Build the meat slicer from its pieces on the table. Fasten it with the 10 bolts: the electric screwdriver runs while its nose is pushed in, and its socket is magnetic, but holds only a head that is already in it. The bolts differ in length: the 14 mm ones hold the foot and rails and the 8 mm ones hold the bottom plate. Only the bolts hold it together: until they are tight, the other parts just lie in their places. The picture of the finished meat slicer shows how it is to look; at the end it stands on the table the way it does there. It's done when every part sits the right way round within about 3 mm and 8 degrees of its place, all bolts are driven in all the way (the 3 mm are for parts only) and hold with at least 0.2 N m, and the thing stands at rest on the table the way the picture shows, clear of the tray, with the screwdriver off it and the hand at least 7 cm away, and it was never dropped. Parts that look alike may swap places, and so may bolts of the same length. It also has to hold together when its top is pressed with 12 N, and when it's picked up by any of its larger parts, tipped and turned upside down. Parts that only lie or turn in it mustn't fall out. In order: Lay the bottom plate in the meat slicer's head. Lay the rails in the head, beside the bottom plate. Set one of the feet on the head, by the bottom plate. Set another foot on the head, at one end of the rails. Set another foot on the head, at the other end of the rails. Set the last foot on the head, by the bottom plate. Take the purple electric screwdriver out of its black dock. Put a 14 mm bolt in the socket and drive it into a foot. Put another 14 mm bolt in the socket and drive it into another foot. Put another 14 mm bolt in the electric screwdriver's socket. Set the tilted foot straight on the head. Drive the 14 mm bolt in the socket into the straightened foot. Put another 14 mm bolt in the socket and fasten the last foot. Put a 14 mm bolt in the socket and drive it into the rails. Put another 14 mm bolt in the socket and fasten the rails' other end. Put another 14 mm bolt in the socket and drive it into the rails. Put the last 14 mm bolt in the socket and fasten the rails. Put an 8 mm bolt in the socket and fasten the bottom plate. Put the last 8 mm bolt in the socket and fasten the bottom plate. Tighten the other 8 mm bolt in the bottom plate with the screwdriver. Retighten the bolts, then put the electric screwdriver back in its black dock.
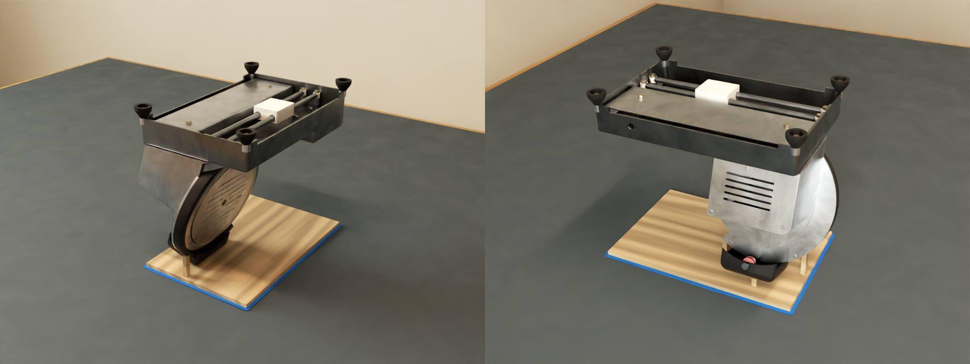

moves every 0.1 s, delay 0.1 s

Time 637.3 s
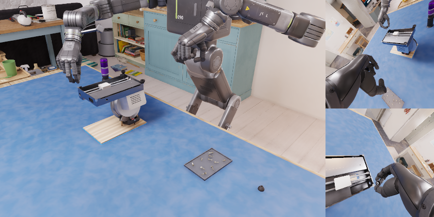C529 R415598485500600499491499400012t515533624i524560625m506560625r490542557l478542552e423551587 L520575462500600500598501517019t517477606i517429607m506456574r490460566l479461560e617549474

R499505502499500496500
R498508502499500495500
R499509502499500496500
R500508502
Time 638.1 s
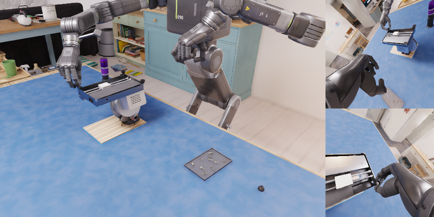C529 R415603485507600498491499400012t515533624i524560625m506560625r490542557l478542552e424555587 L520575462500600500598501517019t517477606i517429607m506456574r490460566l479461560e617549474

hold
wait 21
Rt500504499i500498499m500499500
Rt500501500i500499500m500499500
Rt500499500i500501500m500501500
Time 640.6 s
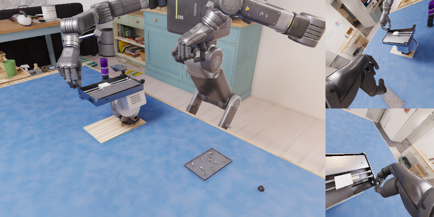C529 R415604485507600498491499400012t515533625i524561625m506560625r490542557l478542552e424555587 L520575462500600500598501517019t517477606i517429607m506456574r490460566l479461560e617549474

Rt500498500i500502500m500502500
Rt500498500i500503500m500503500
Rt500497500i500504500m500503500
Rt500492500i500510500m500508500r500499502l500499502
Rt500490500i500514500m500510500r501497504l500500503
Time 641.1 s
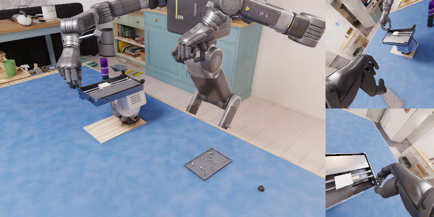C529 R415604485507600498491499400017t515530625i524562625m506563625r490542557l478542552e424555587 L520575462500600500598501517019t517477606i517429607m506456574r490460566l479461560e617549474

Ri499514500r500498506l500498505
Ri499505500r500500504l500500503
Ri500499500r500499503l500500502
Rr500500502l500500502
